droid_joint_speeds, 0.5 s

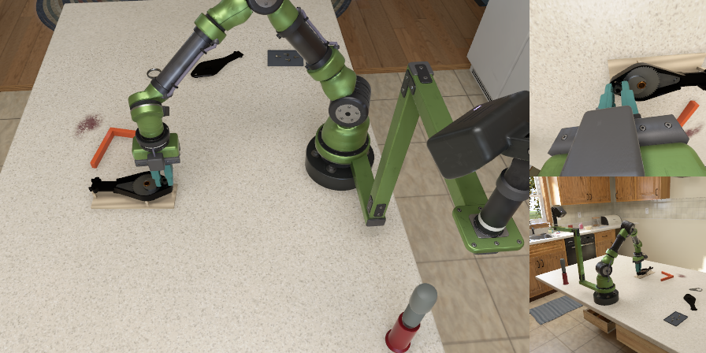R joints 17 35 34 101 -40 60 -81, 429 67 66, 0 1 -100, 100 4 0, 16. Camera 249 765 891, -5 -64 -77, -100 8 0

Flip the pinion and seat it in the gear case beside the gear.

[-0.01, 0.00, 0.00, -0.01, 0.00, 0.00, 0.01, 1.00]
